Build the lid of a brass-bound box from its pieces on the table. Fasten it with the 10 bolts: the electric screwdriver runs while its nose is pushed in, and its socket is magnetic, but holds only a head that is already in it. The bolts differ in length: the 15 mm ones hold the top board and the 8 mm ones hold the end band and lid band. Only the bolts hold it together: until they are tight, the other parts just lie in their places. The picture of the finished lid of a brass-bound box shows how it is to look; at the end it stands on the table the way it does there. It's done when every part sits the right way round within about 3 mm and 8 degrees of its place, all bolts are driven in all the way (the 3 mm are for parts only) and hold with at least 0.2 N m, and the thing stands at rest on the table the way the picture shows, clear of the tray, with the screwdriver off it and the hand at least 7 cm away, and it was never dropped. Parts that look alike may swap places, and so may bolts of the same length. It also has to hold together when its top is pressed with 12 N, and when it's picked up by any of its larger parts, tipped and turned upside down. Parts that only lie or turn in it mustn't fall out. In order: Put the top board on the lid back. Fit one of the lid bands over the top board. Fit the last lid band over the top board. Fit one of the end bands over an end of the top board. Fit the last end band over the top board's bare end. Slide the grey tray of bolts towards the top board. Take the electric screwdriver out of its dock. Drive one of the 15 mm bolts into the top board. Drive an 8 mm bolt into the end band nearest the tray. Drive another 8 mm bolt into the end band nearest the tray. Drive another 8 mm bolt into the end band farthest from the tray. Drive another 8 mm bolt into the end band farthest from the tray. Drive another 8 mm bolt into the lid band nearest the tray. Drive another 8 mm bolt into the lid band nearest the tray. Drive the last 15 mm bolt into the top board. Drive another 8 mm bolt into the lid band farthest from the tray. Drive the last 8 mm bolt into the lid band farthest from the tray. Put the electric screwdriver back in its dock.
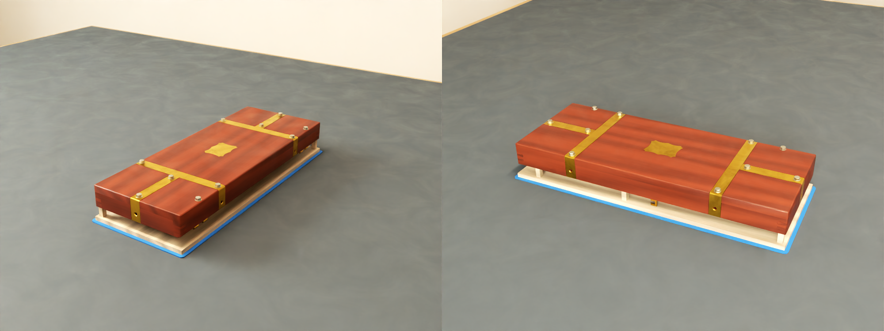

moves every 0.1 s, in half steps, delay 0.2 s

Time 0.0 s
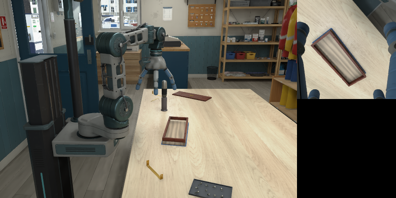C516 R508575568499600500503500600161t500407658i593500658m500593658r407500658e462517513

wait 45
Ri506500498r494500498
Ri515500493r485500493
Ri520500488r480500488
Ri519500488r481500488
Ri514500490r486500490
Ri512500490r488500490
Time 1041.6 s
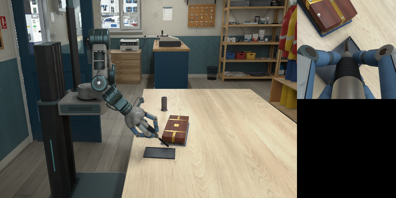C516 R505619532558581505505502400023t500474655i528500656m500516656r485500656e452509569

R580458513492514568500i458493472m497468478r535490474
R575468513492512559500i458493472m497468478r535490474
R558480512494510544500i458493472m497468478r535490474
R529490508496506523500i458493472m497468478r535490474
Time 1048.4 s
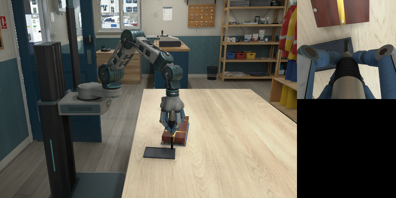C516 R527616533501600495546495411023t500474655i528500656m500516656r485500656e480516579

Ri459493472m497468477r535490474
R499498501i459493472m497468477r535490474
Ri459493472m497468477r535490473
R501492501t500527485i459493472m497468477r535490474
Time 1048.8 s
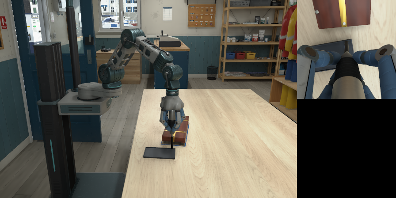C516 R527616534501600494547495412023t500474655i528500656m500516656r485500656e480516580

R501484501i459493472m497468477r535490474
R501484501t500526486i459493472m497468477r535490474
R500490500i459493472m497468477r535490474
Ri459493472m497468477r535490474
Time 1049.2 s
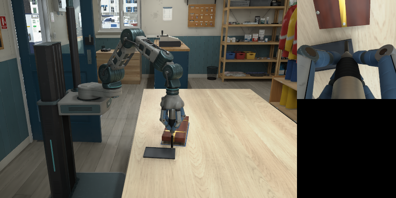C516 R527615534500600494547495412023t500474655i528500656m500516656r485500656e479515581

Ri459493472m497468477r535490474
Ri459493472m497468477r535490474
Ri459493472m497468477r535490474
Ri459493472m497468477r535490474
Ri459493472m497468477r535490474
Ri459493472m497468477r535490474
Ri459493472m497468477r535490474
R485498495505502490500i459493472m497468477r535490474
R461502487510506472500i459493472m497468477r535490474
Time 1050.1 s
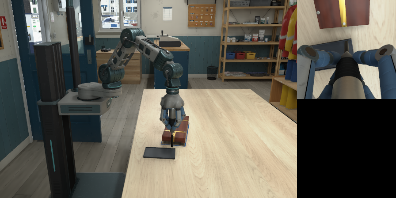C516 R527614534501600495547495412023t500474655i528500656m500516656r485500656e479515581

R436508481517512457500i459493472m497468477r535490473
R427512480522514447500i459493472m497468477r535490473
R428520482523516443500i459493472m497468477r535490473
R428526485522516441500i459493472m497468477r535490473
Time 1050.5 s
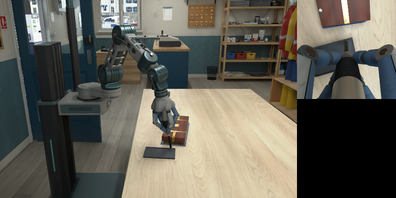C516 R517616531527596503539492408023t500474655i528500656m500516656r485500656e464510574

R430532489522516441500i459493472m497468477r535490473
R435538492522516441500t500527485i459493472m497468477r535490473
R442546494522516441500i459493472m497468477r535490473
R448550494522516441500t500526486i459493472m497468477r535490474
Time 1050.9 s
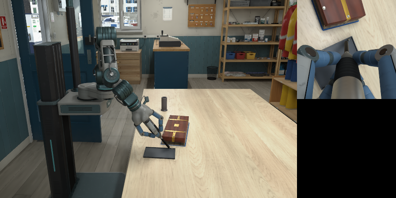C516 R504623529564576512525494403023t500474655i528500656m500516656r485500656e444516554

R456546497519514447500i459493472m497468477r535490474
R469538499513510461500i459493473m497468477r535490474
R484526504506506478500t500527485i459493472m497468477r535490473
R494512503i459493472m497468477r535490473
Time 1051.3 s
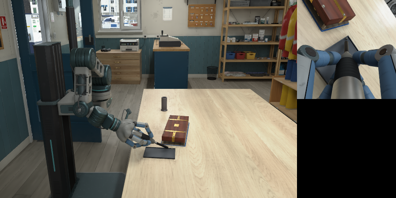C516 R496631527588546512514500401023t500474655i528500656m500516656r485500656e424539532

Rt500526486i459493473m497468477r535490474
Ri459493473m497468477r535490474
Ri459493473m497468477r535490474
Ri459493472m497468477r535490473
Ri459493472m497468477r535490473
Ri459493472m497468477r535490473
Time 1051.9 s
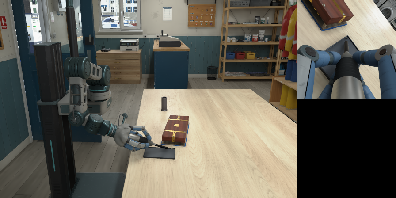C516 R495633528590543512513501401023t500474655i528500656m500516656r485500656e421543530

Ri459493473m497468477r535490474
Ri459493473m497468477r535490474
Ri459493472m497468477r535490473
Ri459493472m497468477r535490473
Ri459493472m497468476r535490473
Ri459493473m497468477r535490474
Ri459493473m497468477r535490474
Ri459493472m497468477r535490473
Ri459493473m497468477r535490473
Ri459493472m497468476r535490473
Ri459493473m497468477r535490474
Ri459493473m497468477r535490474
Ri459493473m497468477r535490473
Ri459493473m497468477r536490473
Ri459493473m497468477r535490473
Ri459493473m497468477r535490474
Ri459493473m497468477r535490474
Ri459493473m497468477r535490473
Ri459493473m497468477r536491473
Ri459493473m497468477r535490473
R504500502i459493473m497468477r535490474
R514504503i459493473m497468477r535490473
R520506506i459493473m497468477r536491473
R517506506i459493473m497468477r535491473
R511502503500500500500i459493473m497468477r535490473
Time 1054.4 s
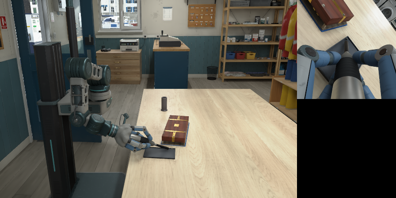C516 R498634528590543512513501401023t500474655i528500656m500516656r485500656e424544530

R510502502i459493473m497468477r536491473
R510502502i459493473m497468477r536491473
R510500502i459493473m497468477r536491473
R510500502t499527485i459493473m497468477r536491472
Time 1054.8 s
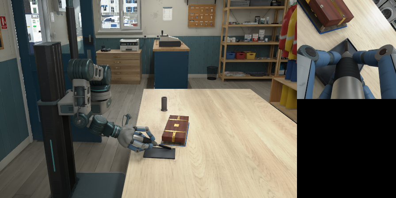C516 R500635529590542512513501401023t500474655i528500656m500516656r485500656e426546530

R510502502i459493473m497468477r536491472
R507502502i459493473m497468477r536491473
R506502503t499526486i459493473m497468477r536491473
R507504504506502503500i459493473m497468477r536491472
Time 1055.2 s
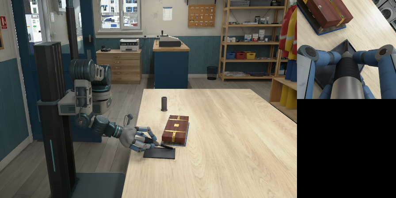C516 R502635529590542512513501401023t500474655i528500656m500516656r485500656e427546530

R507504504513504505500i459493473m497468477r536491472
R507502504520508506500t499527485i459493473m497468477r536491472
R504502504527512508500i459493473m497468477r536491472
R504502504531514510500t499526486i460493473m497468477r536491472
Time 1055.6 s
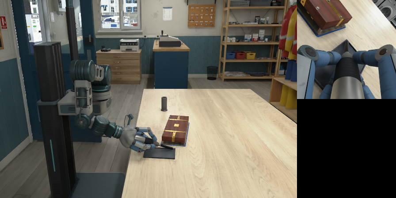C516 R502635529590542512509509401023t500474655i528500656m500516656r485500656e427546530

R504502504534514510500i460493473m497468477r536491472
R504502504534514510500i460493473m497468477r536491472
R503502506534514510500t499527485i460493473m497468477r536491472
R503502506534514510500i460493473m497468476r536491472
